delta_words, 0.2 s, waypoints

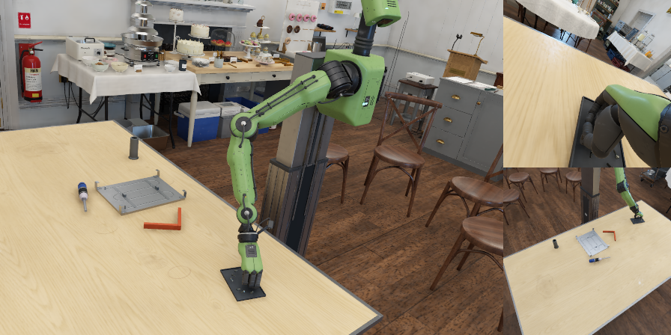R 136 899 1130, 3 100 0, 21 -1 -98, 0, tips 18 40 106, 19 53 107, 6 43 73, -10 41 65. Base. Camera 1657, 6 40 91, 99 -15 0

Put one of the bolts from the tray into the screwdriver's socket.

R up 1 tipaway 0t500503499i501497499m500500497r500500497 B500500500
